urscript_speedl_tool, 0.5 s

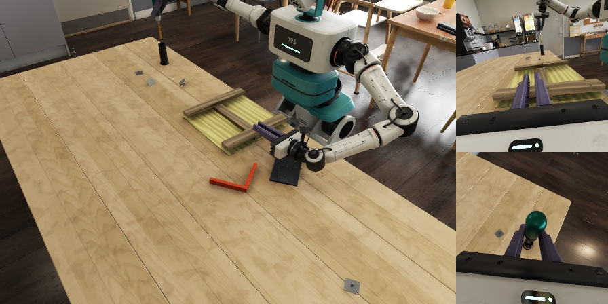R -359 571 1724, -51 80 32, 53 0 85, 32. L 110 749 1014, -66 4 75, 75 0 66, 13. Base. Camera 839, 0 65 76, 100 1 0

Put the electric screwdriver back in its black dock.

speedl(in_tool([-0.029, 0.000, 0.035, 0.00, 0.02, 0.00]), a=5) # right
rq_move(255) # right
speedl(in_tool([0.000, 0.000, 0.000, 0.00, 0.00, 0.00]), a=5) # left
rq_move(229) # left
set_base([0.000, 0.000, 0.000])
